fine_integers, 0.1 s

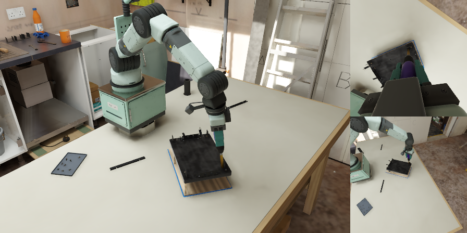R 575 -106 222, 4 16 -99, 66 -75 -9, 34. Camera 1074 -875 838, -59 64 -50, 75 66 -3
57466,-10606,22171,-28116,-10533,-1426,3450

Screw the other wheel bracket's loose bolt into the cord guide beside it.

57503,-10496,22372,-28183,-10558,-1346,2451
